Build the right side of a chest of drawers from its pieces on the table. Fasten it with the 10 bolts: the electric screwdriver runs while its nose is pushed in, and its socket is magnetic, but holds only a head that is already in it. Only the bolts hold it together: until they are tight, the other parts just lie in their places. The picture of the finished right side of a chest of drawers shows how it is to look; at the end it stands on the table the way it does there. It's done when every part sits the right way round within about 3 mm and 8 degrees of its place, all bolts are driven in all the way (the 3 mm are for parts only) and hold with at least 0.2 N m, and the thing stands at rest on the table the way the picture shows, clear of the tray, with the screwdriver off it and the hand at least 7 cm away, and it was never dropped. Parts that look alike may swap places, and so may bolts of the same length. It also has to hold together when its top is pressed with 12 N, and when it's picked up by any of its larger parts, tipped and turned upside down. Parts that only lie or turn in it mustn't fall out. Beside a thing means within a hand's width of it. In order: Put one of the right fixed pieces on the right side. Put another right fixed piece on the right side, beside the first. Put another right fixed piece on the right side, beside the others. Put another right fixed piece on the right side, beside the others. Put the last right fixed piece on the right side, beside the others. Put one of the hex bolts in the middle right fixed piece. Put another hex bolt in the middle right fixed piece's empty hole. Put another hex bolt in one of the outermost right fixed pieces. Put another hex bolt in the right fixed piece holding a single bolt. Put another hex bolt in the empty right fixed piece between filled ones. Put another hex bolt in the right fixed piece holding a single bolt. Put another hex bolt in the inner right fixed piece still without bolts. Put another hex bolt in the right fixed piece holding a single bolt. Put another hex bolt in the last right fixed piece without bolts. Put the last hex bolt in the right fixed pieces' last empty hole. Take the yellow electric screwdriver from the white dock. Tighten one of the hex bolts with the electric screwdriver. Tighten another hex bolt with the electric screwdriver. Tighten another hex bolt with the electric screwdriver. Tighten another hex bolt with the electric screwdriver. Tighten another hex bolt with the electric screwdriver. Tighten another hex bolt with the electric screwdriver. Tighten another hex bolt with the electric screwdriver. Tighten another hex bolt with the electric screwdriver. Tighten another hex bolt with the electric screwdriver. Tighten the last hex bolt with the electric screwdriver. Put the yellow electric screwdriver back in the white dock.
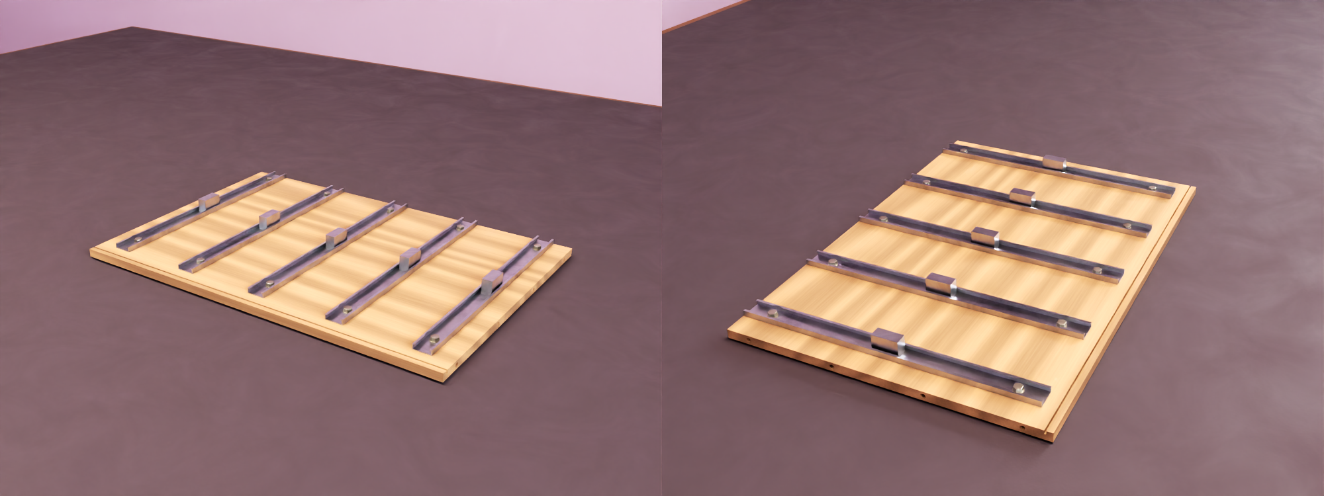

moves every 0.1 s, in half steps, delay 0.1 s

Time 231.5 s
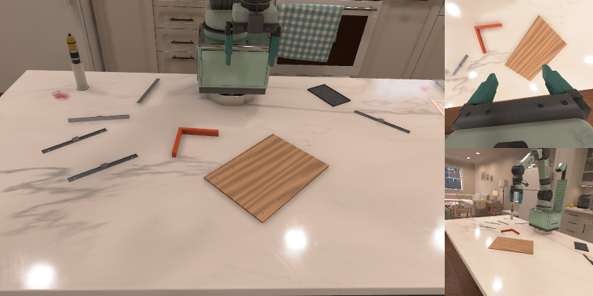C539 R519587438500600500600500503094e510483506

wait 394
R492506498500498500500
R482512498500494500460
R464522497500490500460
R448532493500484500460
R435542491500480500500
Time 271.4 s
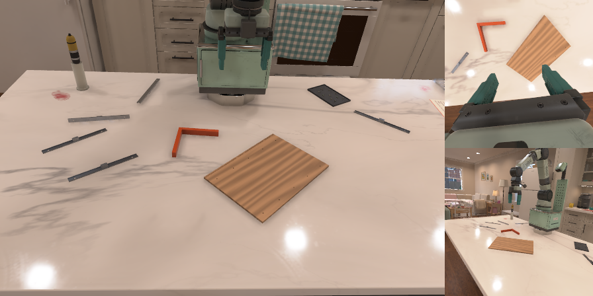C539 R514590438500600500600500509086e509483504

R423550488500478500460
R421554488500478500470
R421554486500478500500
R419558487500478502500
R418560489500480502500
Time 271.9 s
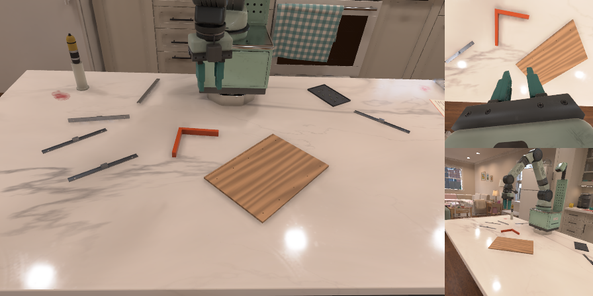C539 R493604434500600500596499529034e501488494

R418558491498482500500
R414558490498484500500
R414556490500484500500
R420554490500486502500
R421556488500488502500
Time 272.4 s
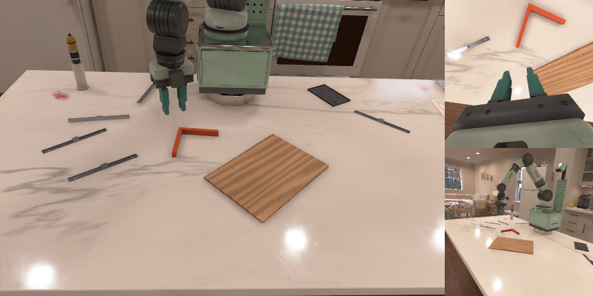C539 R470620432500600500589500545034e487498483

R421556488500488500500
R417556487500490500500
R413556486498492502500
R413556486498492502500
R419552485500492500500
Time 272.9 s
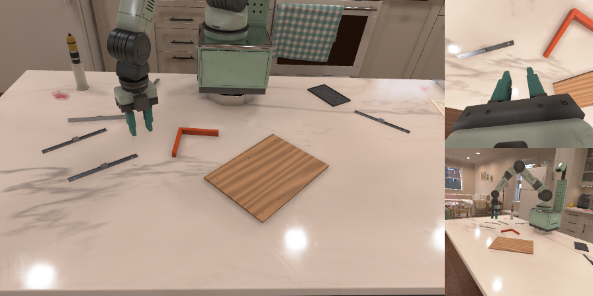C539 R448635429500600500585500553034e471511475

R419552485500494500500
R419550485
R427546489500498502500
R437542489
R457532491500498500500
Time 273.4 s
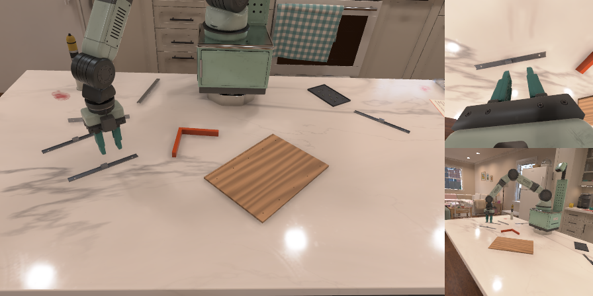C539 R426649425500600500582500557034e456528472

R473522494
R486512497
hold
hold
hold
hold
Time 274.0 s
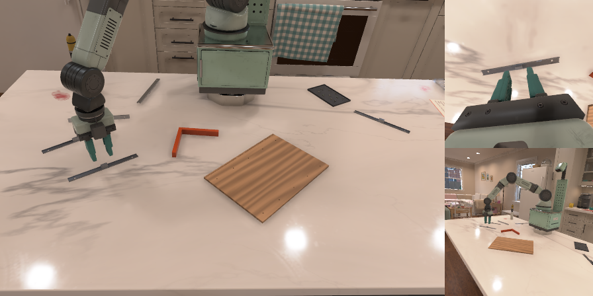C539 R421653424500600500582500557034e452535472

hold
hold
hold
hold
R498500500
hold
R500500500
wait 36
R500504500
R500508498
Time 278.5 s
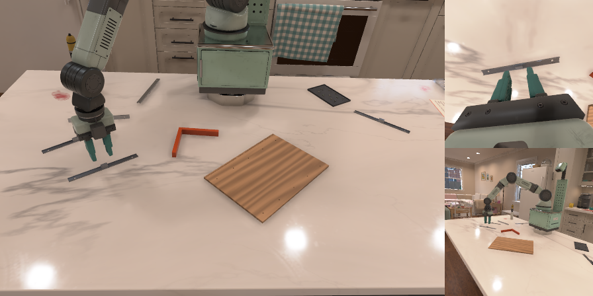C539 R421653424500600500582500557034e452535472

R500514498
R502520500
R502526502
R502528502
R502524502
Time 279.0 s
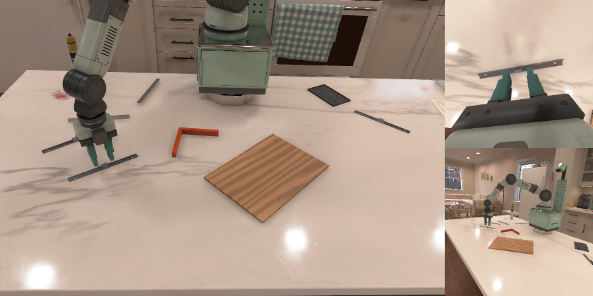C539 R421658424500600500582500557034e451539470

R500520500
R498514500
R498508500
hold
hold
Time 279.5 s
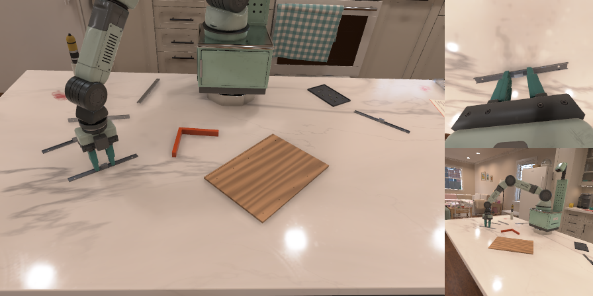C539 R421662424500600500582500557034e451542470

R500500500500500500493
hold
hold
R500500500500500500493
hold
R500500500500500500493
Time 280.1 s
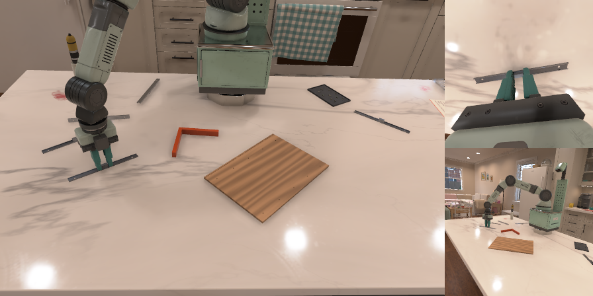C539 R421662424500600500582500557020e451542470

hold
R500500500500500500493
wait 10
R500494500
R500488500
R504476501500502500500
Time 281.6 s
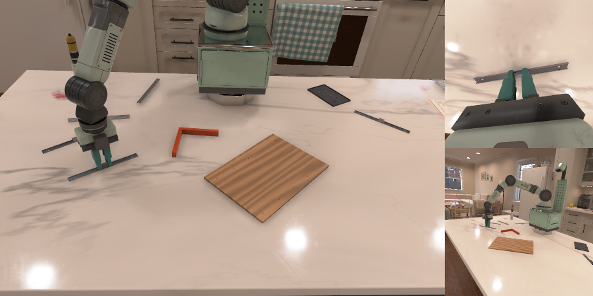C539 R421661424500600500582500557017e451542470

R510464500500506500500
R526458501500514500500
R546458503500524500500
R568468506500534500500
R588476510500544500500
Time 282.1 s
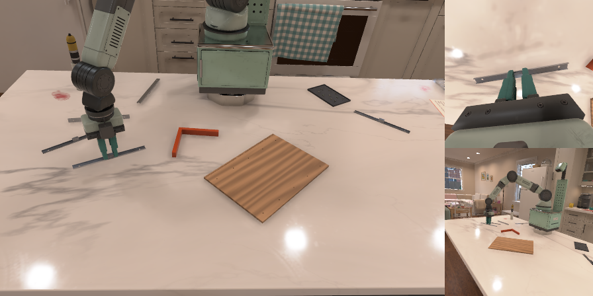C539 R429652425500600499589501545017e456532470

R599480514500548500500
R598482518500548500500
R602486519500548498500
R604490519500548498500
R600496519502542500500
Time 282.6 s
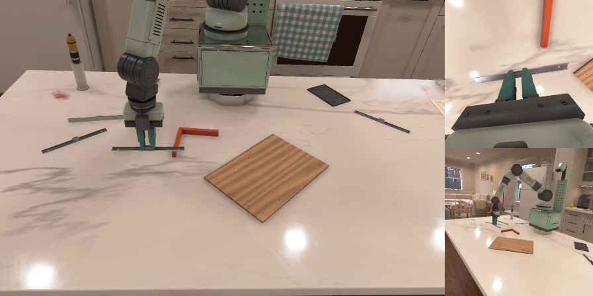C539 R456647429500600499600500502017e474520467

R603498517502540500500
R607500518500538500500
R607500518500536500500
R609496516500534498500
R609496516500532498500
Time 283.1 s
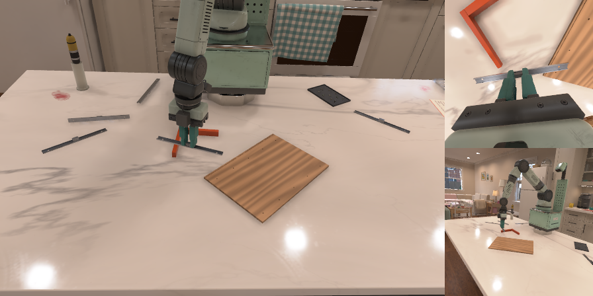C539 R485647434500600500594500465017e496514465

R603498517500528500500
R602500519500526500500
R600504521500524498500
R602506519500522498500
R602506519500518500500
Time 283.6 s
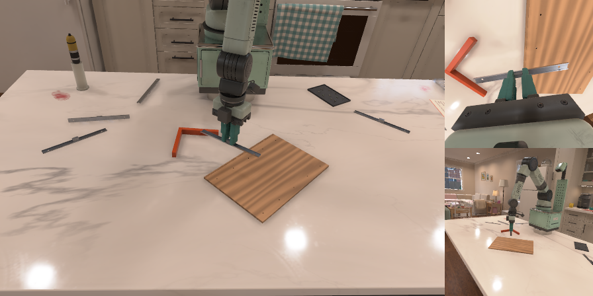C539 R513647438500600500582500443017e518512467

R608504520500516500500
R605504518500514500500
R605508514500512500500
R607514516500510500500
R603520517500508500500
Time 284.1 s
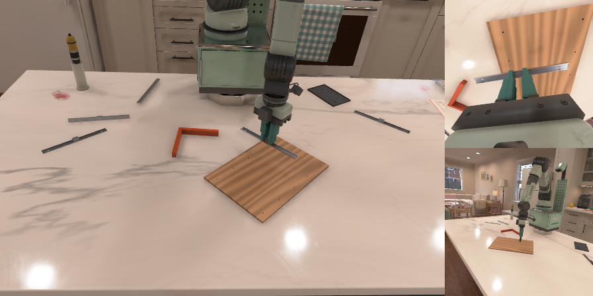C539 R542649443500600500573500432017e541514473

R593522515
R578520510500502498500
R554514505e541520519
R538510504
R520504502
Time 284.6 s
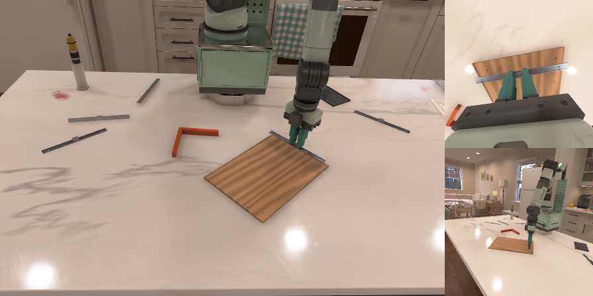C539 R563654446500600500571500429017e558521480

R506502499500502500500
hold
hold
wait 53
R500502502
R498508502
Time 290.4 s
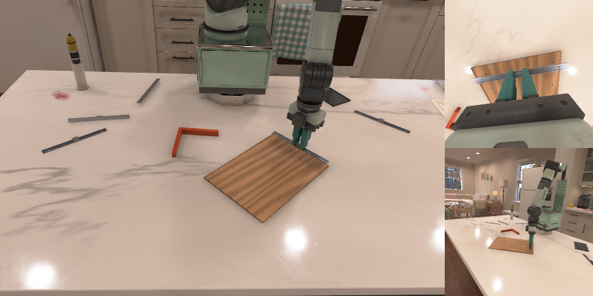C539 R564654446500600500570500429017e561522481

R496514501502500498500
R498516500
R500518502502498498500
R500518502
R500514500502500498500
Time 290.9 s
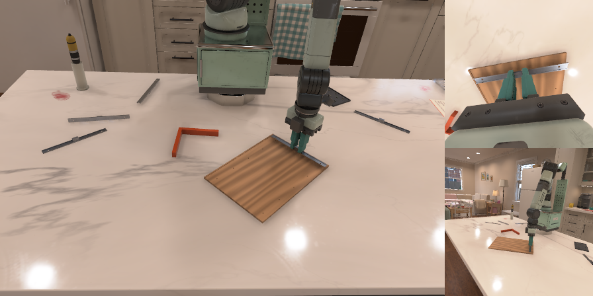C539 R563659446501600502571500429017e559524478

R500508500
R500504500
hold
R500502500
hold
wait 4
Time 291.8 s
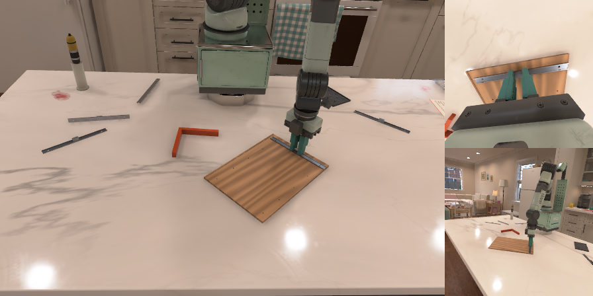C539 R564660446502600502571500429017e559526476

R502502500
hold
R502500500
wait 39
R500500500500500500515
R500500500500500500513
hold
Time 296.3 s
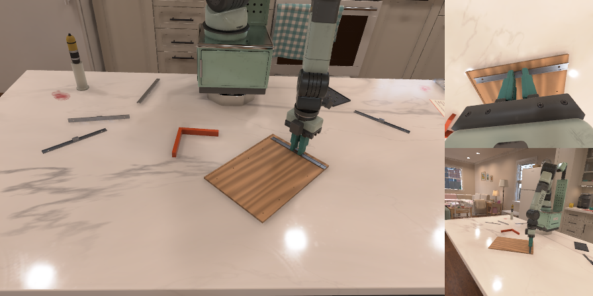C539 R564660446502600502571500429017e559526476

hold
hold
R500496500
R502488500
R507478504
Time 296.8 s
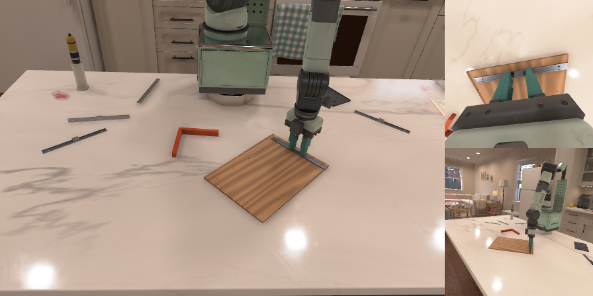C539 R564660446502600502571500429030e559526476

R513468507500500500504
R525462515
R539462527500498500500
R559464541
R573468550500498502500
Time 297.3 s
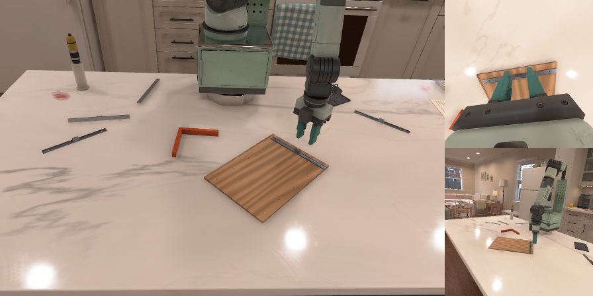C539 R571651451502600502571500430034e562520484

R586476559500498502500
R591482562500496500500
R595488563
R595494556500496500500
R595498554
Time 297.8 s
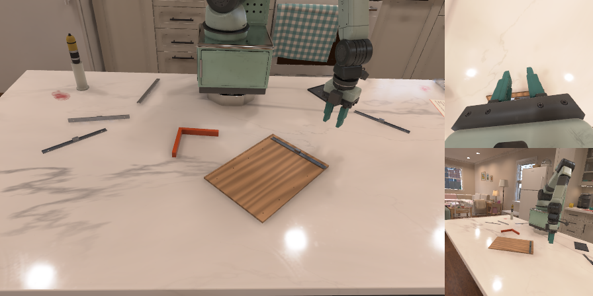C539 R595645466501600502573500432034e574517503

R590498547498498500500
R594502550498496500500
R593504552
R593508556500498500500
R590514557498498500500
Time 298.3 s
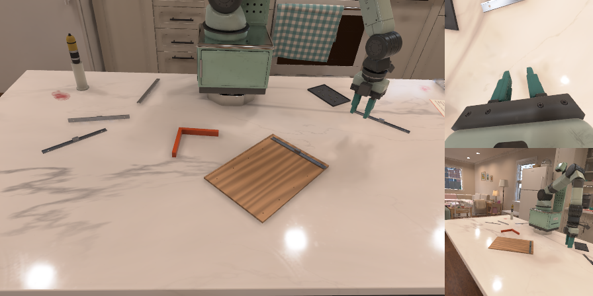C539 R621645480501600501575500434034e584524519

R590520557498496500500
R587522553
R576524546500498500500
R569526541500498500500
R551520529498498500500
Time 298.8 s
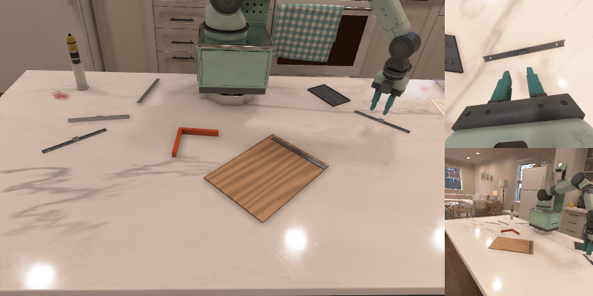C539 R643651494500600501576500435034e592538529

R535514519
R518508510
hold
hold
hold
hold
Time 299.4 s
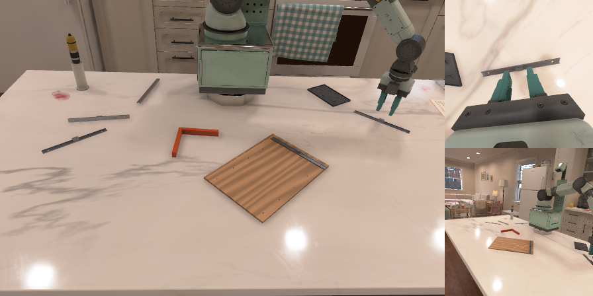C539 R650654498500600500577500436034e595545532

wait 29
R500502500
R500508498
R498514498
R496520497
R496524499
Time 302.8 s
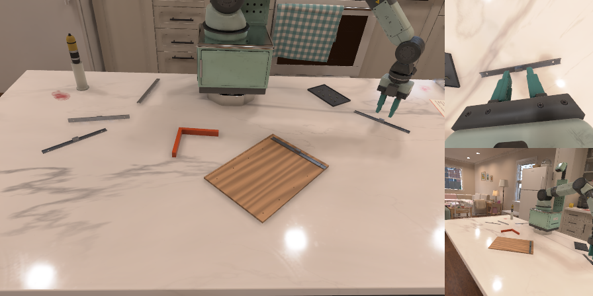C539 R650656497501600500577499436034e595546531

R498526500
R500524500
R500518500
R500512500
R500508500
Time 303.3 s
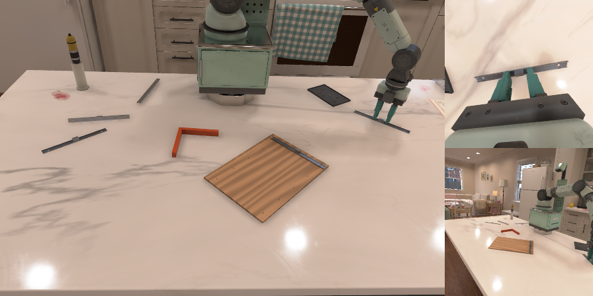C539 R649662497500600500577500436034e596551530

R500504500
hold
R500500500500498500493
hold
R500500500500500500500
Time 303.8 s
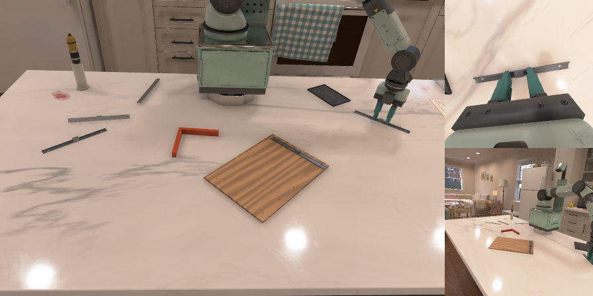C539 R649663497500600500577500437034e596551530

hold
R500500500500500500493
hold
R500500500500500500493
hold
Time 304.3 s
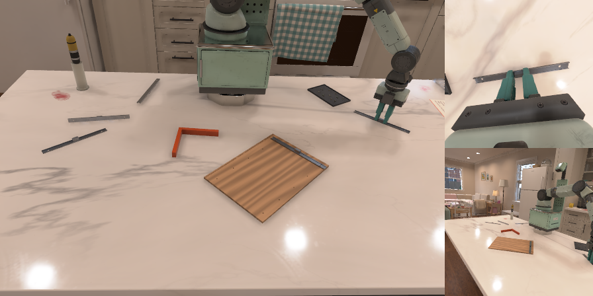C539 R649663497501600500577499437017e596552530

R500500500500500500493
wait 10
R500498500
R502492500
R502482500
R498470498
R491462492
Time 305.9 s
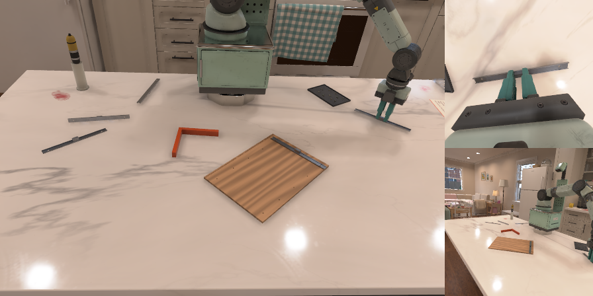C539 R650660497501600500577499436017e596550530

R477456485e489460504
R461458473500502500500
R442466464
R424474454500502502500
R413482447500502502500
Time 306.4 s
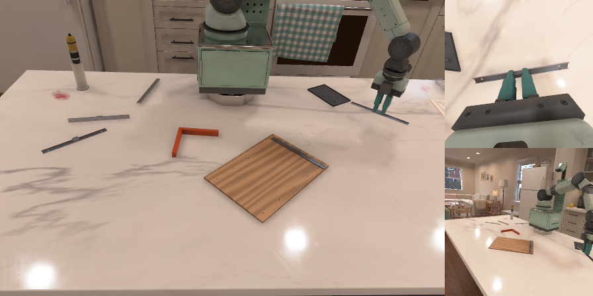C539 R639650490501600500577499436017e592538529

R413488445
R414492441502504500500
R418494442
R416496442500502502500
R418500444500502502500
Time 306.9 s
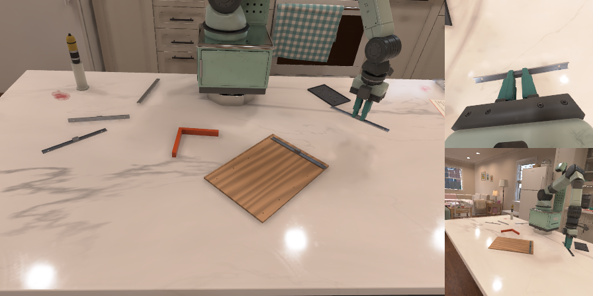C539 R615647475501600500575500434017e585526517

R416500442500504500500
R414500441
R416498442500502500500
R414498439500504502500
R416500444
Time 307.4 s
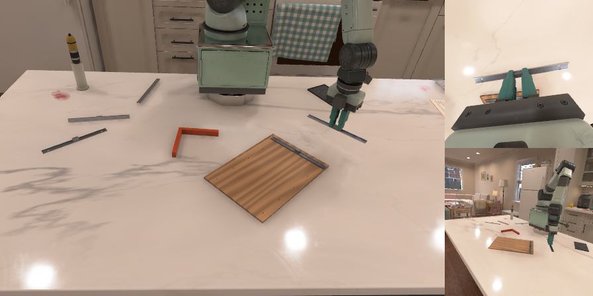C539 R592647459500600500573500432017e575520502

R415506446500502500500
R415510448500502500500
R417514448
R412516449500502500500
R414518452500504500500
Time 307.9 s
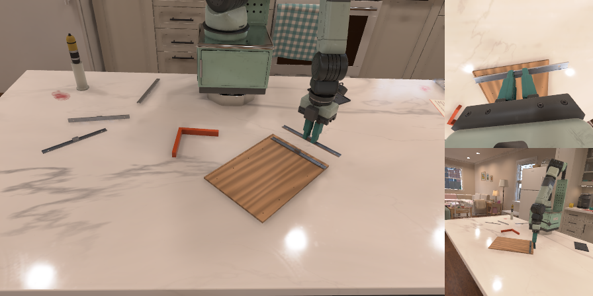C539 R569649445500600500572500431017e563519486

R426516454e461512453
R443514462
R458514475500502500500
R475510485
R489504492
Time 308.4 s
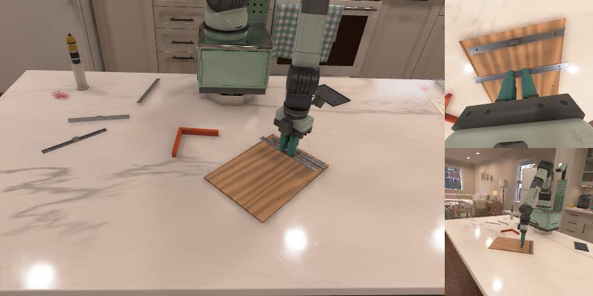C539 R552654436500600500570500429017e553522474

hold
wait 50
R500502500
R500506500
R500510500
R500516498500500498500
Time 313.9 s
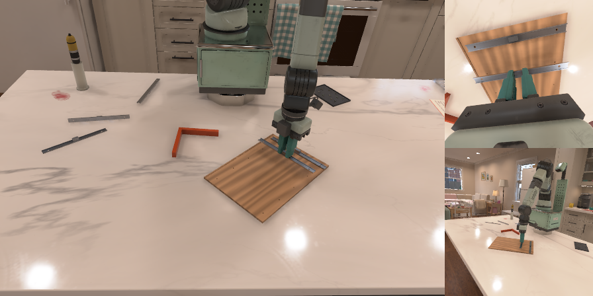C539 R552654435500600500570500429017e552523472

R500520498
R500520498502500498500
R500516500
R498512500
R498508500
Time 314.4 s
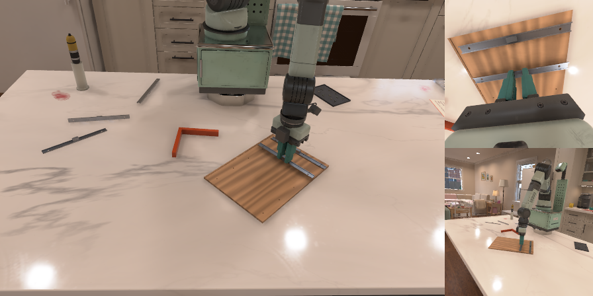C539 R552659434501600501570500429017e551527469

R500504498
R500502498
hold
hold
hold
hold
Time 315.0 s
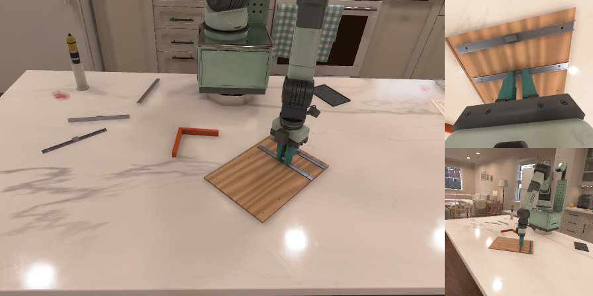C539 R552660434501600501570500429017e551528469

hold
hold
hold
R502500500
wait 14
R500500500500500500514
R500500500500500500513
hold
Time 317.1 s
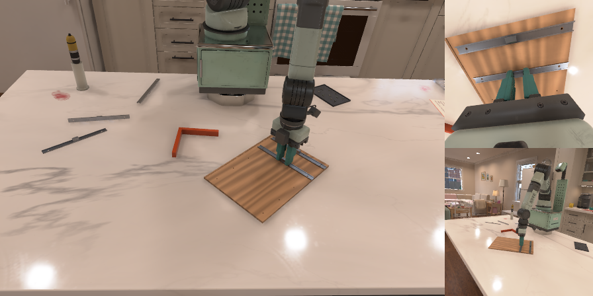C539 R552660434501600501570500429028e551528469

hold
hold
R500494500
R502488502
R496478501
R488470498500500500504
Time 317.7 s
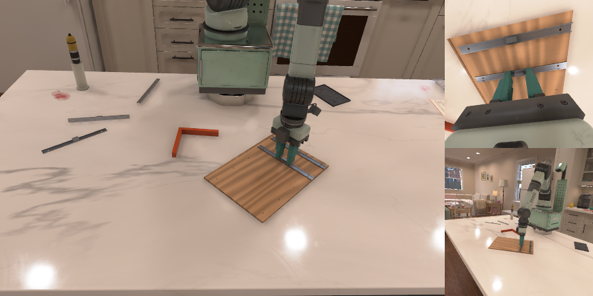C539 R552659435501600501570500429030e551527469

R469466494
R449468491
R427474489
R412480490500502500500
R400484492
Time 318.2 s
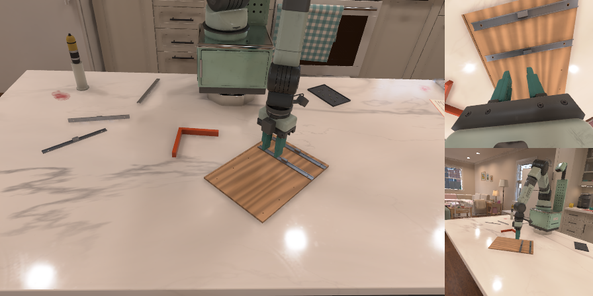C539 R539651432501600501570500429034e543520470

R395488495500502500500
R393488496500504500500
R396490501
R400492508500504502500
R402492519500508502500
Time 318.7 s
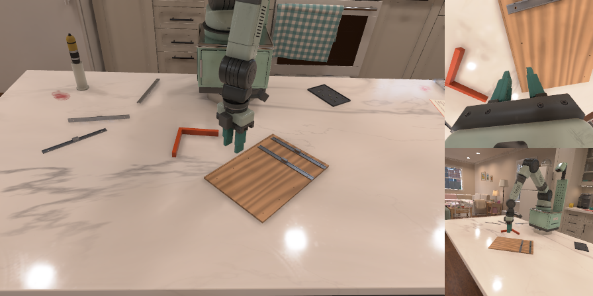C539 R510647432502600501568499427034e523515465

R407494526500508500500
R405496527500508500500
R401496533500508502500
R402494539502510502500
R403496543502510500500
